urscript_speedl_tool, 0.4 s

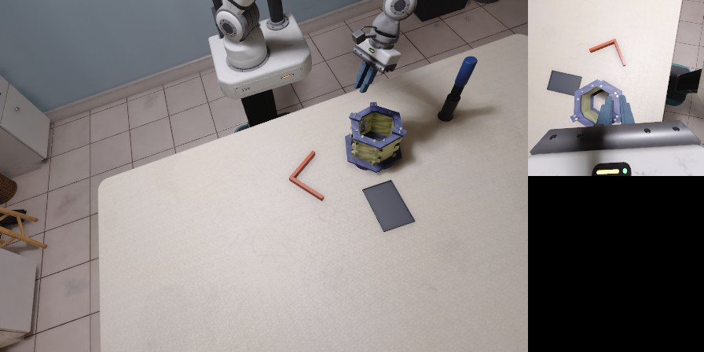R 156 682 674, -34 91 -21, -54 -1 84, 12. Base. Camera 937, -15 85 51, 98 17 0

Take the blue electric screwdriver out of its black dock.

speedl(in_tool([-0.005, -0.005, -0.024, 0.02, -0.02, -0.06]), a=5)
rq_move(226)
set_base([0.000, 0.000, 0.000])
